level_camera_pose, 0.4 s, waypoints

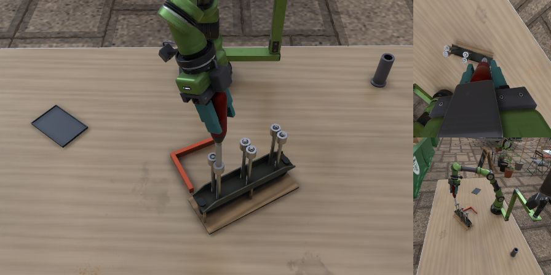R 15 601 535, 29 94 -19, -53 0 -84, 39. Camera 956, -1 78 63, 100 2 0
R504650384529594481447500416039

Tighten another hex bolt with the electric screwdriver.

R505648385529594482447500415029
